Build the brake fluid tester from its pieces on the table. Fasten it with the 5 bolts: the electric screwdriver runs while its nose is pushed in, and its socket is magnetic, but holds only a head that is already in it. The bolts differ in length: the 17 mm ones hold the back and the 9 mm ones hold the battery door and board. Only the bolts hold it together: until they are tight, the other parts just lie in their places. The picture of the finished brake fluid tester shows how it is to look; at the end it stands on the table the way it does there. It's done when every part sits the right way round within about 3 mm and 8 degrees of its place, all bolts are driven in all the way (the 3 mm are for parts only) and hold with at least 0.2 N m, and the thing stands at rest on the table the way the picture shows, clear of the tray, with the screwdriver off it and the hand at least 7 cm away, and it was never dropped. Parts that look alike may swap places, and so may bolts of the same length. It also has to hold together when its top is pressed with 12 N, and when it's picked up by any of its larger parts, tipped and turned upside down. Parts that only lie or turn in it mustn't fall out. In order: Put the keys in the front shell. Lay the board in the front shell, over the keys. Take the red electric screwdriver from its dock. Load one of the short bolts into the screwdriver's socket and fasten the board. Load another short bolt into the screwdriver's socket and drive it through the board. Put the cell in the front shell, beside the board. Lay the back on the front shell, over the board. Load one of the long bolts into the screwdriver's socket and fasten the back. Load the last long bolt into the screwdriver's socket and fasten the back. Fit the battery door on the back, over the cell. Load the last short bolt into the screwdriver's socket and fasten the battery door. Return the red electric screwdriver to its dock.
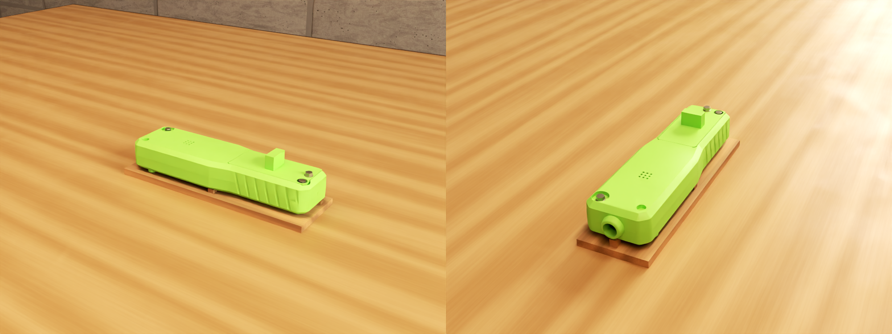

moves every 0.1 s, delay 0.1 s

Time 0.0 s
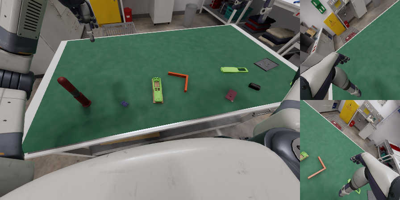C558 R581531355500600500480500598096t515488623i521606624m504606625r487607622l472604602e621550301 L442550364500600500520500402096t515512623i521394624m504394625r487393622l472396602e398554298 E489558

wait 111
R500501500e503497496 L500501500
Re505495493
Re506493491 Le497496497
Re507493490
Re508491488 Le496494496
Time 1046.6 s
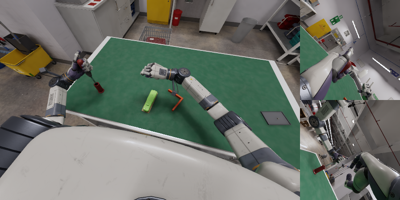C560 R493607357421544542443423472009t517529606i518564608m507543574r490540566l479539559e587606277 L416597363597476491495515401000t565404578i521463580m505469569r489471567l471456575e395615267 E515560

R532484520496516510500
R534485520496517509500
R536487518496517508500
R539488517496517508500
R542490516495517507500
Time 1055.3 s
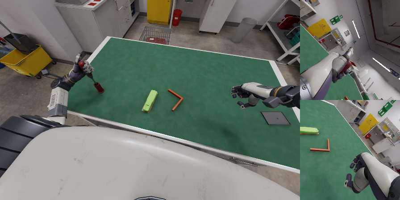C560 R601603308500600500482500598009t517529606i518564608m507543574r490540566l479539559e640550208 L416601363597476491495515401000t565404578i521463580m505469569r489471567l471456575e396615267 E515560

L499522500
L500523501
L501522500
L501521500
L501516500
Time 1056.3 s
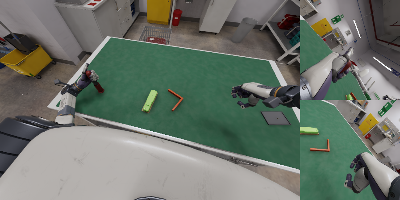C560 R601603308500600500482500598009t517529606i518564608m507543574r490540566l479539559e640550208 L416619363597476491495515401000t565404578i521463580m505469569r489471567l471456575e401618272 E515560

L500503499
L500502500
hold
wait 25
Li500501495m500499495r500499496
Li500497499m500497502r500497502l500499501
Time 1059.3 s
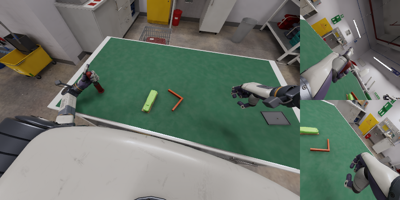C560 R601603308500600500482500598009t517529606i518564608m507543574r490540566l479539559e640550208 L416620363597476491494515401000t565404578i521463580m505469569r489471567l471456575e401618272 E515560

Li501484514m500484524r500484521l499491508
Li501467522m500458538r498461536l498480514
Li502466517m500455533r498460529l498480512
Li502473510m500464516r498468514l498486506
Li500487504r499484505l499493502
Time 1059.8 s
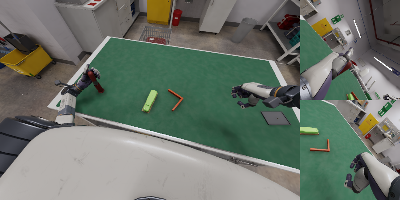C560 R601603308500600500482500598009t517529606i518564608m507543574r490540566l479539559e640550208 L416620363597477491494515401000t564404579i523425603m505423610r487429603l469435590e401618272 E515560

Li500494502m500493501
hold
Lr500499500
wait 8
L501501499499499501500
L500501498497499505500
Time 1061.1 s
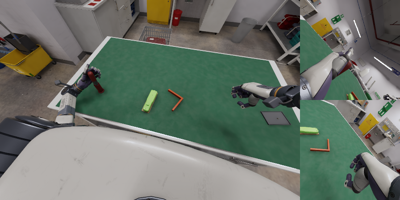C560 R601603308500600500482500598009t517529606i518564608m507543574r490540566l479539559e640550208 L416620363597477491494515401000t564404579i523419605m505416611r487422606l469432591e401618272 E515560

L500502497495500510500
L499502497494500512500
L499502497493500513500
L498502496494500511500
L497502494496500508500
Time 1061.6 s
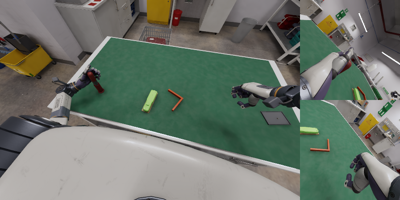C560 R601603308500600500482500598009t517529606i518564608m507543574r490540566l479539559e640550208 L416622362600495493493504400000t564404579i523419605m505416611r487422606l469432591e394614266 E515560

L496502494497500504500
L496502494
L496502495
L497502495l499501500
Ll499502499
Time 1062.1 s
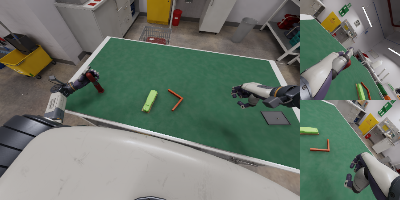C560 R601603308500600500482500598009t517529606i518564608m507543574r490540566l479539559e640550208 L414622359600500492492501400000t564404579i523419605m505416611r487422606l469430592e392613263 E515560

L498501497i500504498m500504498r500504498
Li500513493m500514492r501514492
Li500513493m500514492
Li499512492m500513491r501512491
Li499510491m500511490r500510490
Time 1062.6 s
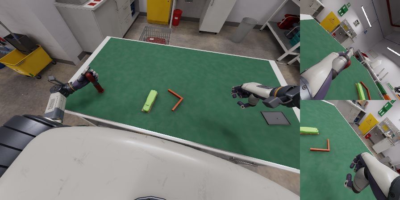C560 R601603308500600500482500598009t517529606i518564608m507543574r490540566l479539559e640550208 L414622359600499492492501400000t564404579i523432598m505430603r488435598l469429592e392613263 E515560

Li500508490m500510489r500509490
Li500499500m500508489r500501500
Lm500507489r500498502
Li500501499m500501499r500501499l500505496
Li500502498m500501498l500506496
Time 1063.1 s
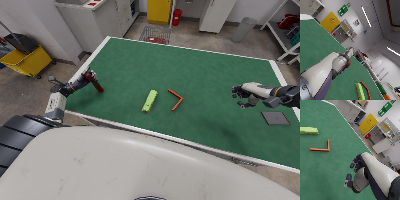C560 R601603308500600500482500598009t517529606i518564608m507543574r490540566l479539559e639550208 L414622359600499492492501400000t565404579i522437593m505442591r487441593l469430591e392613263 E515560

Li500503497m500502497
Li500503497r501502497l500505497
L497502498499498501500i500503496r501503497l500505497
Li500503496m500502496r500503497
Lr500502497
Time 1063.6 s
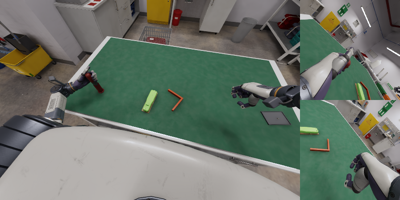C560 R601603308500600500482500598009t517529606i518564608m507543574r490540566l479539559e639550208 L414622358600499492492502400000t565405579i522440591m505443591r488444590l469433589e392613263 E515560

Lm500502497r500502497
Li500502497m500502497
hold
L497500498i500502497m500502496r500502497
L497497498
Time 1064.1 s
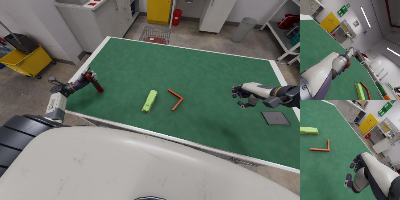C560 R601603308500600500482500598009t517529606i518564608m507543574r490540566l479539559e639550208 L414622358600499492492502400000t565405579i522441591m505444590r488445589l469434589e393613263 E515560

L496493498i500502497
L496489498i500502497m500502496e491493493
L497485498i500502497r499502497
L497481499
L498475500i500502497m500502496r500502497
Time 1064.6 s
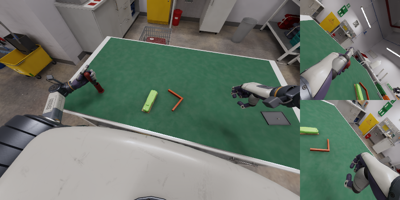C560 R601603308500600500482500598009t517529606i518564608m507543574r490540566l479539559e640550208 L414619358600499492492501400000t565405579i522442590m505446589r488447588l469436588e391612261 E515560

L499471500
L499466499
L499464499i500502497m500502496r500502497
L499466500l500502499
L500471501
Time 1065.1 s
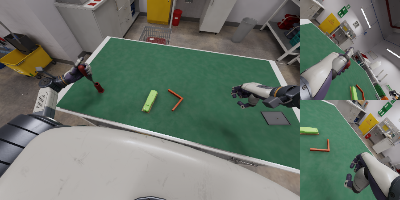C560 R601603308500600500482500598009t517529606i518564608m507543574r490540566l479539559e640550208 L414602358600499493493501400000t566405579i522443590m505447589r488449587l469436588e386608259 E515560

L500478501i500502496m500502496r500502497
L500485500
Ll501501499
Li499502496r500502497
Lm500501496
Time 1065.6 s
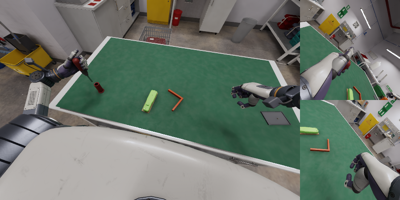C560 R601603308500600500482500598009t517529606i518564608m507543574r490540566l479539559e640550208 L414594358600500493493500400000t566405579i523445590m505449588r488450586l469438587e384606259 E515560

L500499500l500501499
Li501502496m500501496
Lm500501496r500501497
Ll500501499
Lm500501496r500501497
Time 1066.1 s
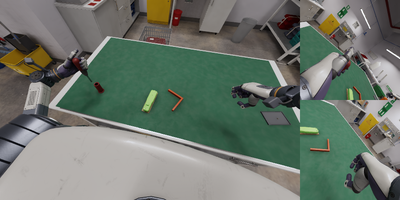C560 R601603308500600500482500598009t517529606i518564608m507543574r490540566l479539559e640550208 L414594358600499493493500400000t566405579i521446589m505450588r488452585l469438586e384606259 E515560

Ll500501499
Lr500501497
Li501502496m500501496l500501499
Lr500501497
Ll500501499
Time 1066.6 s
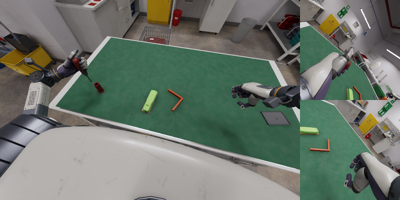C560 R601603308500600500482500598009t517529606i518564608m507543574r490540566l479539559e640550208 L414594358600499493493500400000t566405579i522447589m505451587r488453585l469439586e384606259 E515560

Lm500501495r500501497
hold
Lr500501497l500501499
Li500502496m500501495r500501497
hold
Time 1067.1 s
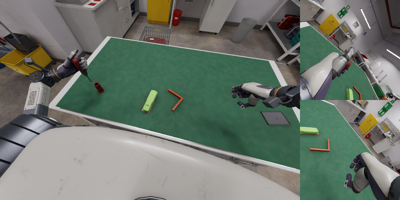C560 R601603308500600500482500598009t517529606i518564608m507543574r490540566l479539559e640550208 L414594358600499493493500400000t566405579i522447589m505452587r488453584l469440586e384606259 E515560

Lr500501497
Li500502495m500501495r500501497l501501499
hold
Lm500501495r500501497
Lr500501497l500501499
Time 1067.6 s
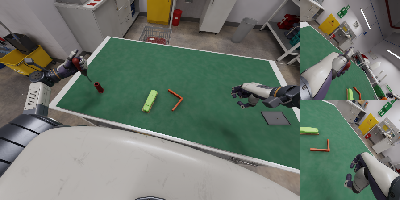C560 R601603308500600500482500598009t517529606i518564608m507543574r490540566l479539559e640550208 L414594358600499493493500400000t567405579i522449589m505453586r488455583l470440585e384606259 E515560

Lm500501495
Lr500501497l500501499
Li500502495
Lm500501495r500501497l500501499
hold
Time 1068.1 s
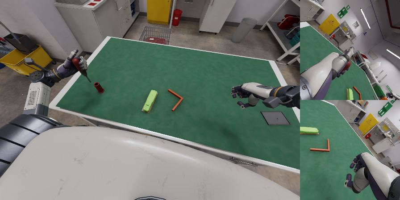C560 R601603308500600500482500598009t517529606i518564608m507543574r490540566l479539559e640550208 L414594358600499493493500400000t567405578i522449588m505454585r488456582l470441584e384606259 E515560

Lr500501497l500501499
Lm500501495
Lr500501497l500501499
hold
L501499500500500501500i500501495m500501495r500501497l500501499
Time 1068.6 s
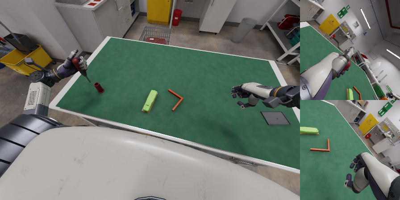C560 R601603308500600500482500598009t517529606i518564608m507543574r490540566l479539559e640550208 L414594358600499493493500400000t567405578i522450588m505455585r489457581l470442583e384606259 E515560

hold
Li500501495r500501497l500501499
L500500499i500501495m500501495
Lr500501497l500501499e497497499
Li500501495
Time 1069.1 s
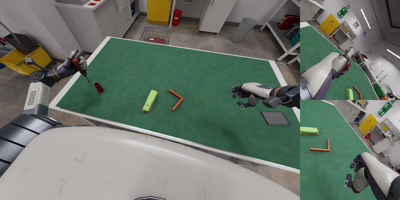C560 R601603308500600500482500598009t517529606i518564608m507543574r490540566l479539559e640550208 L414594358600500493493500400000t567405578i522451588m505456584r489458580l470443583e384605258 E515560

L500499500m500500495r500501497
Li500501495l500501499
hold
Lr500501497
Li500501495m500500495
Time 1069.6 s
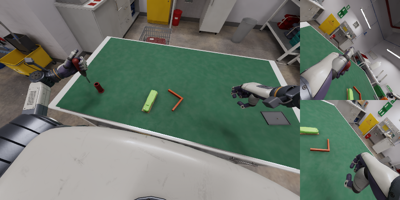C560 R601603308500600500482500598009t517529606i518564608m507543574r490540566l479539559e640550208 L414594358600500493493500400000t567405578i522452587m505457584r489459580l470443582e384605258 E515560

hold
Lr500501497l501501499
Lm500500495
hold
Li500501494l500501499
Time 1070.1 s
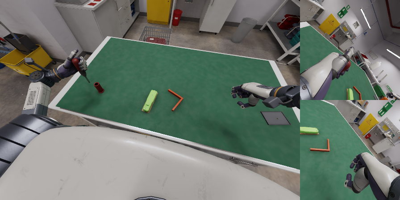C560 R601603308500600500482500598009t517529606i518564608m507543574r490540566l479539559e640550208 L414594358600500493493500400000t567405578i521452587m505457583r489460579l470444582e384605258 E515560

Lm500500495r500501497
hold
Ll500501499
Lm500500494
Lr500501497
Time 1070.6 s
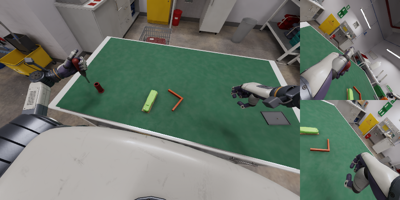C560 R601603308500600500482500598009t517529606i518564608m507543574r490540566l479539559e640550208 L414594358600500493493500400000t567405578i521453587m505458583r489460579l470445581e384605258 E515560

Ll500501499
Li500501494
Lm500500494
Lr500501497l500501499
hold
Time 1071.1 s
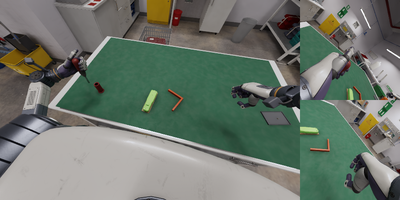C560 R601603308500600500482500598009t517529606i518564608m507543574r490540566l479539559e640550208 L414594358600500493493500400000t567405578i521453587m505458582r489461578l470445581e384605258 E515560

hold
Lr500501497
Ll500501499
hold
Li500501494
Lm500500494r500501497
hold
